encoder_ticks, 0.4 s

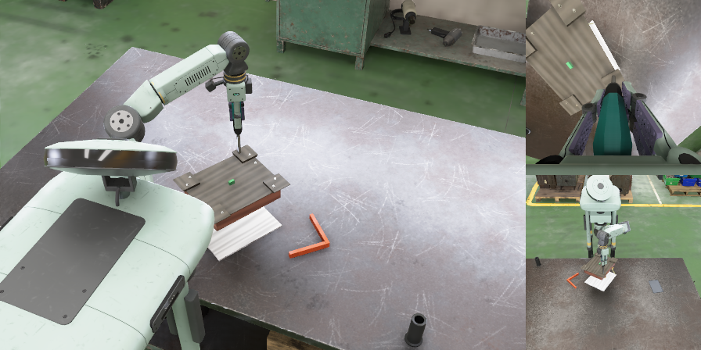R joints -49 121 79 79 61 105 -155, 745 23 331, 0 -1 -100, 88 47 -1, 27. Torso joints 615. Base. Camera -530 -610 1448, 67 29 -69, 39 -92 -1
1496,3424,2944,2942,2737,3248,283,27,615,0,0,2048

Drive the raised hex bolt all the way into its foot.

1495,3421,2946,2946,2737,3245,282,0,615,0,0,2048
